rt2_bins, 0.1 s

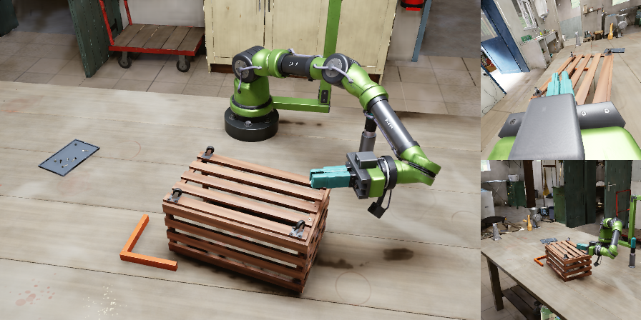R 485 202 214, 28 -96 0, -96 -28 -5, 6. Camera 1207 175 805, -78 -14 -61, -17 99 -1

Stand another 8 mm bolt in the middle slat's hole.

0 129 131 120 125 130 129 245
